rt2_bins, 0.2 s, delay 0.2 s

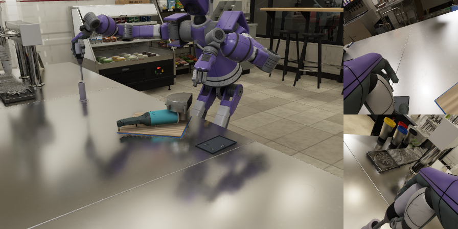R 536 -542 276, 2 -2 -100, 19 -98 2, 29, tips 15 22 124, 24 66 126, 6 67 126, -10 43 56. L 556 303 222, 8 -12 -99, -95 -30 -4, 28, tips 16 -17 107, 16 -76 108, 7 -43 74, -10 -40 66. Base. Camera 1616 1043 572, -72 -60 -34, -63 77 -2

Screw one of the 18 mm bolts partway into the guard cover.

0 125 165 132 128 129 173 217 128 128 128 128 128 128 128 128 128 128 128 128 141 150 116 118 125 164 235 128 126 128 129 131 128 128 128 128 128 128 128 128 128 128
